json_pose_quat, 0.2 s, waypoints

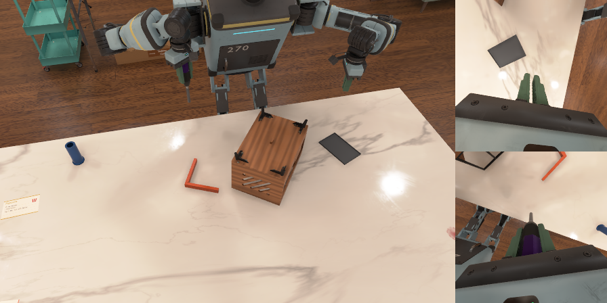R 368 -303 330, -1 1 -100, 56 -83 -1, 29. L 440 300 239, 0 0 -100, -97 26 0, 7. Base. Camera 1365 -353 1082, -63 13 -76, 20 98 -1
{"right": {"position": [0.368, -0.303, 0.330], "rotation": [0.007, -0.955, -0.295, 0.000], "gripper": 0.029}, "left": {"position": [0.440, 0.300, 0.239], "rotation": [0.000, 0.608, -0.794, 0.001], "gripper": 0.007}, "base": [0.000, 0.000, 0.000]}

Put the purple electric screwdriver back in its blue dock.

{"right": {"position": [0.370, -0.354, 0.323], "rotation": [0.005, -0.955, -0.295, 0.000], "gripper": 0.000}, "left": {"position": [0.440, 0.300, 0.238], "rotation": [0.000, 0.608, -0.794, 0.000], "gripper": 0.009}}
